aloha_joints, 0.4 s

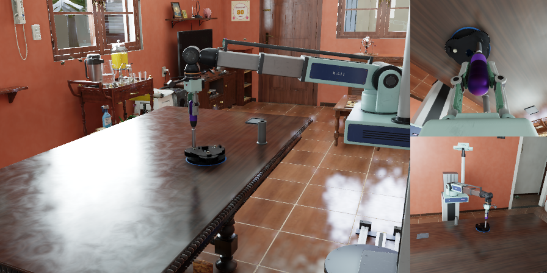R joints -22 98 146 146 0 -97 150, 745 277 207, 1 -1 -100, 78 -62 1, 33. Torso joints 605. Base. Camera -27 1755 578, 42 -86 -28, -90 -43 -2
[-0.378, 1.702, 0.146, 0.146, -0.001, -1.699, 2.623, 0.34, 0.605, 0.000, 0.000, 0.000]

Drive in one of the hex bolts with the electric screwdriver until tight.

[-0.376, 1.694, 0.146, 0.147, 0.008, -1.693, 2.622, 0.00, 0.605, 0.000, 0.000, 0.000]
